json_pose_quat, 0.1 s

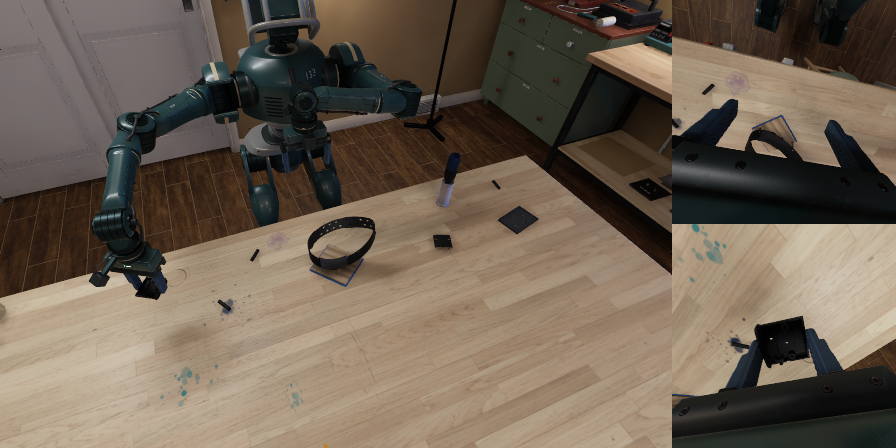R 564 -505 917, 1 0 -100, -50 -86 -1, 53. L 351 -34 1000, 0 0 -100, 0 100 0, 110. Base. Camera 1224 -287 1691, -64 25 -72, 36 93 0
{"right": {"position": [0.564, -0.505, 0.917], "rotation": [0.002, -0.965, 0.260, -0.004], "gripper": 0.053}, "left": {"position": [0.351, -0.034, 1.000], "rotation": [0.000, 0.000, -1.000, -0.001], "gripper": 0.110}, "base": [0.000, 0.000, 0.000]}

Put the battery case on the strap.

{"right": {"position": [0.564, -0.505, 0.918], "rotation": [0.001, -0.966, 0.260, -0.004], "gripper": 0.048}, "base": [0.000, 0.017, 0.000]}
